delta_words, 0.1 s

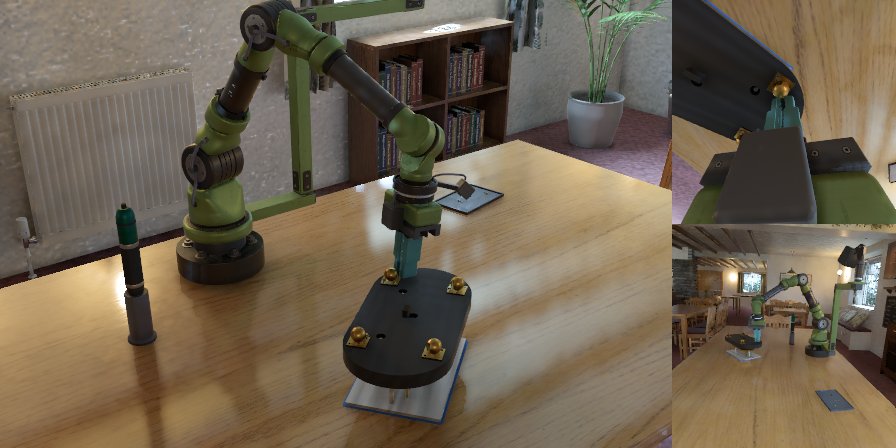R 101 598 1135, -9 100 -2, -48 -3 88, 6. Camera 718, -1 42 91, 100 2 0

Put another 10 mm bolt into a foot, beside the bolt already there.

R down 3 close 6
